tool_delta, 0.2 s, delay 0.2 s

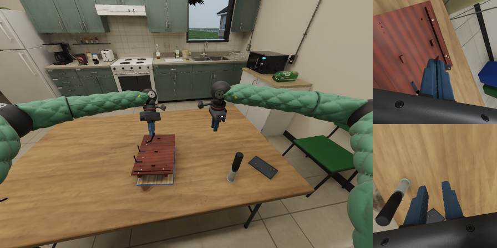R 153 439 556, 0 100 0, -16 0 99, 22. L -187 468 536, 10 76 -64, -54 -50 -68, 0. Base. Camera 1481, 0 60 80, 100 0 0

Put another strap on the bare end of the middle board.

R500500500 L551447510500493558501 B500500500
